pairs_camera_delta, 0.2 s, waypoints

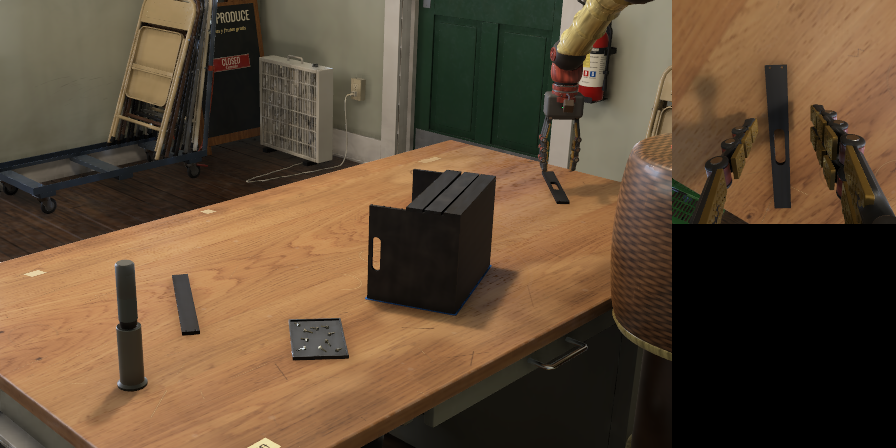R 569 -158 2466, -1 94 34, -100 -2 4, 60. Base. Camera 778, 1 -94 -34

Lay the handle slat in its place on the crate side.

position x=+1 y=+7 z=+5 rotation rx=+0.0 ry=+0.2 rz=+0.1
